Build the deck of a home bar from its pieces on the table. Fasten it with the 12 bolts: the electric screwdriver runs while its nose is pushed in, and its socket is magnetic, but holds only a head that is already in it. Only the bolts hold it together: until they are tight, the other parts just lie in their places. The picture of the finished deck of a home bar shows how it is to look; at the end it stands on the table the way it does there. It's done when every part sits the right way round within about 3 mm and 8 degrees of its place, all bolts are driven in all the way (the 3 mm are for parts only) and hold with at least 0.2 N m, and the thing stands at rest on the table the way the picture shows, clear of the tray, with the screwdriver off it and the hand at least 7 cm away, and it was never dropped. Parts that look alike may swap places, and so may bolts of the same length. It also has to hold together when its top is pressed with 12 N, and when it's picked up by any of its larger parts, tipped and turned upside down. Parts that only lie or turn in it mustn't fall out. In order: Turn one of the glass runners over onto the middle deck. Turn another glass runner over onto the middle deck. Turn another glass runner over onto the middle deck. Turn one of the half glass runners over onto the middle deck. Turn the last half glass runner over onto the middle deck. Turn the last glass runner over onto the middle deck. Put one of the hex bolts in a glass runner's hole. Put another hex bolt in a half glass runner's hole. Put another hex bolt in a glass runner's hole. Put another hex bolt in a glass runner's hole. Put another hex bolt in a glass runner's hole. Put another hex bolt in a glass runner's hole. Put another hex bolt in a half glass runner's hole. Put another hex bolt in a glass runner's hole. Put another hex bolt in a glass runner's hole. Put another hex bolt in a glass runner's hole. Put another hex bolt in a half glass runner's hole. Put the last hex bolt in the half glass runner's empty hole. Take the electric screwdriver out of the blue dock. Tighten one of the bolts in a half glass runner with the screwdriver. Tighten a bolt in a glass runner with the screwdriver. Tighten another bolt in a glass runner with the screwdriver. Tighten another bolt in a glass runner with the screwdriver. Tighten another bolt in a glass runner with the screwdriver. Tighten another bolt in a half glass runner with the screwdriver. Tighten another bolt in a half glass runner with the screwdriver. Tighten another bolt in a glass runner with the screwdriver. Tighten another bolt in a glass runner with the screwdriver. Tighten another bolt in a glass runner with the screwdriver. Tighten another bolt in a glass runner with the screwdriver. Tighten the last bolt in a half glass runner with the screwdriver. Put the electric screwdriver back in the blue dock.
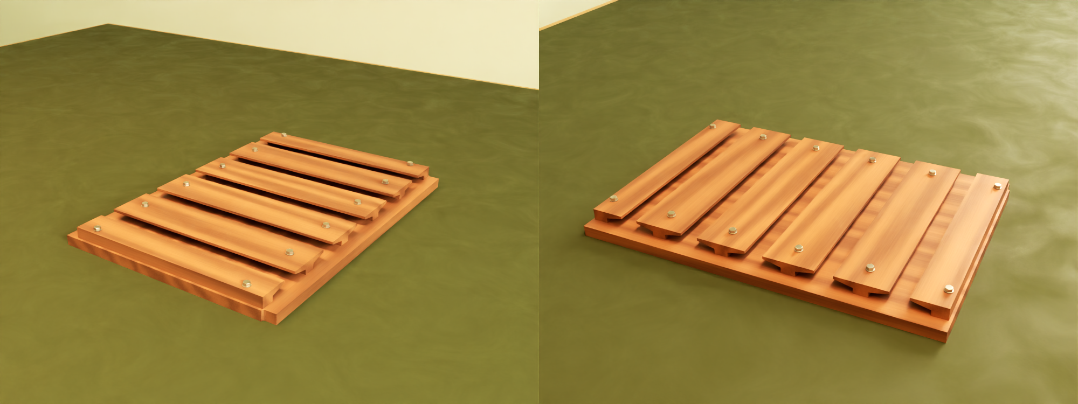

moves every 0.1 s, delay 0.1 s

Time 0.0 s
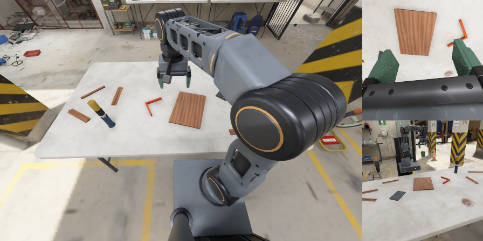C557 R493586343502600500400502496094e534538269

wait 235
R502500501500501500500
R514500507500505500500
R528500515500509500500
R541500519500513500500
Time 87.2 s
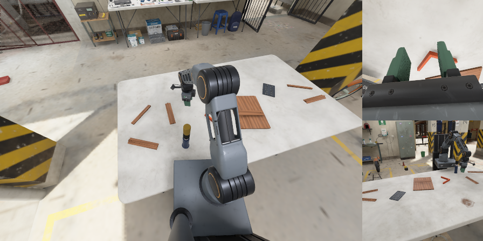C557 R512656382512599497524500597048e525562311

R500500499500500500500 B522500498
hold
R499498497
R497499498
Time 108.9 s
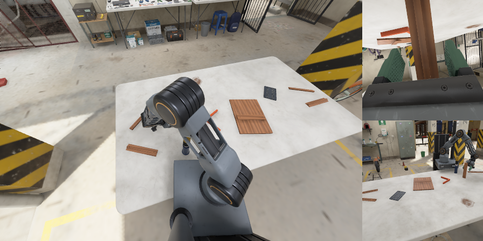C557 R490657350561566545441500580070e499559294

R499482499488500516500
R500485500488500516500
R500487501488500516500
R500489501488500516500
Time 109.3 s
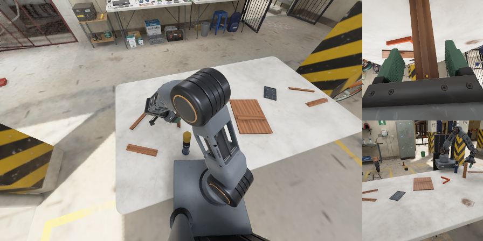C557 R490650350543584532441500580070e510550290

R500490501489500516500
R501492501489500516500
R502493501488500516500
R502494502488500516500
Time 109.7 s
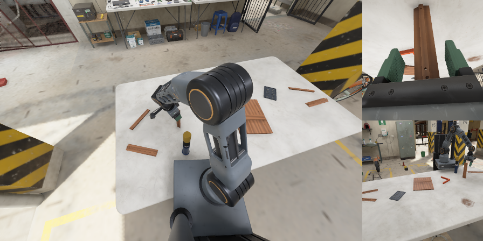C557 R490646350523596516441500580070e518546288

R502496503489500516500
R503498503489500516500
R503499502488500515500
R503500502488500516500
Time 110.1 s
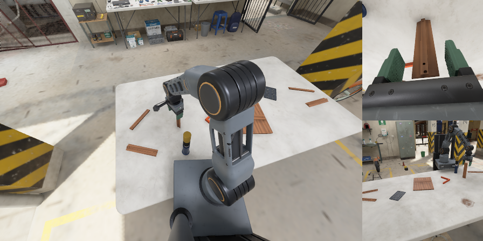C557 R491645351503600502441500580070e523545290

R502502502488500516500
R502503502489500516500
R501503501489500516500
R501503501489500516500
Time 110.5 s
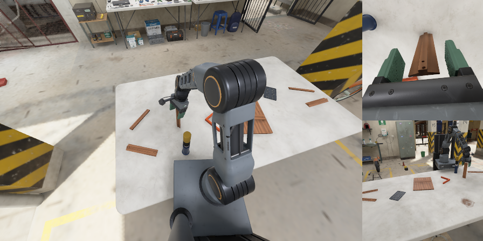C557 R492646351477596483441501580070e526547295

R501505501488499516500
R500507501488499516500
R500507501488500516500
R500508500489501516500
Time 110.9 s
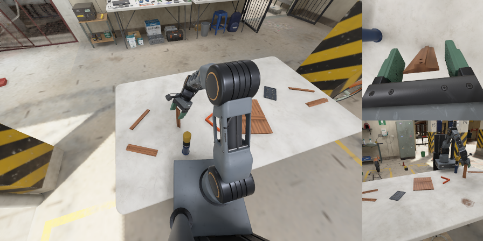C557 R492648352457584467440501580070e529552303

R501508500489500516500
R501509501489500516500
R501509501488500515500
R501510501488500515500
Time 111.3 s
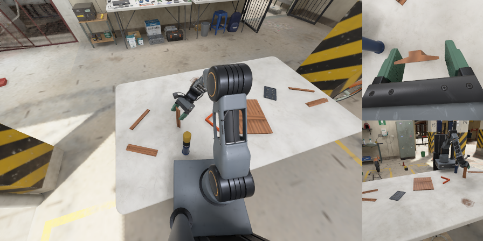C557 R492651352439565455440500580070e532559313

R501511500488500516500
R501512500489500516500
R502512501489500516489
R502512502489500516500
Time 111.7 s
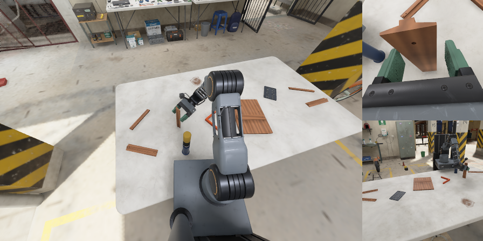C557 R493655352428544446440500580070e534570322

R502512502489500515500
R502511501490500513500
R502509501492500511500
R501505501495500507500
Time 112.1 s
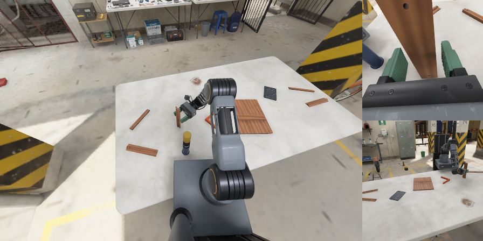C557 R493660353421517441440500580059e536583330

hold
hold
hold
hold
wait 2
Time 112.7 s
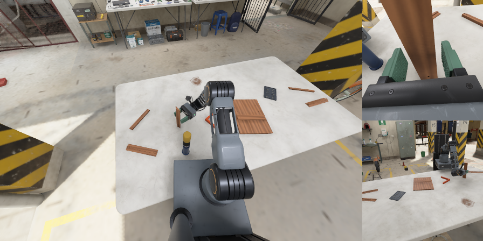C557 R494661353421512440440500580059e536588332

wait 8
R500500500500500500476
hold
hold
hold
hold
hold
hold
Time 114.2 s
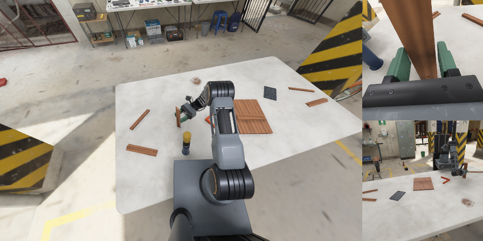C557 R494661353421512440440500580044e536588332

hold
R503494500501501499500
R509484501501501497492
R522478504502502493500
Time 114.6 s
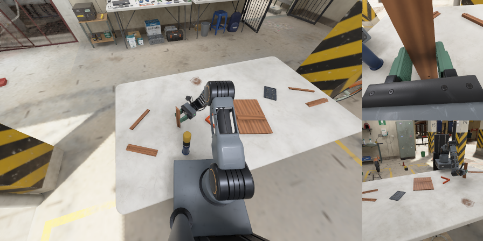C557 R494660353421513441440500580042e537587331

R536481508504504488500
R546487511505505485500
R551492513505505483500
R552497513505505483500
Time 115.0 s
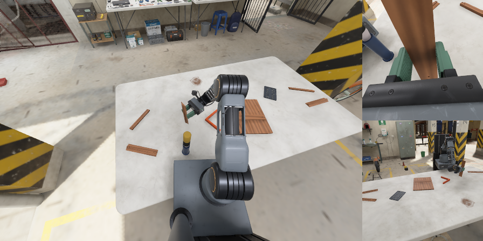C557 R507653356420528446445505583042e544576326

R552499513506505483500
R552500513506505482500
R552501513506505482500
R552502512506506483500
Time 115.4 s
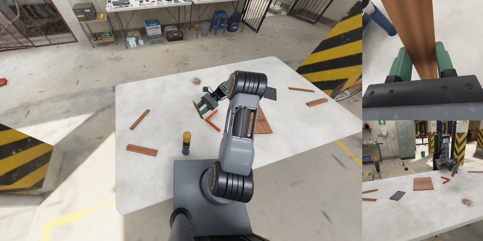C557 R529652362426551455453510588042e553571322

R552503511506506483500
R552504511505505482500
R551505512505505482500
R552506514506505482500
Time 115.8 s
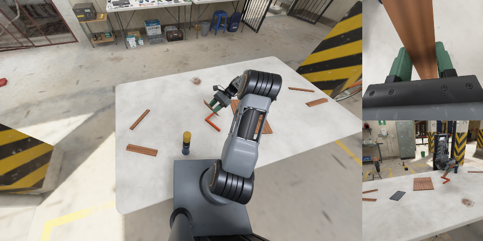C557 R550653366438571466464513592042e560568318

R554507513506505482500
R554508513506506483500
R552510513506506483500
R551511513506505482500
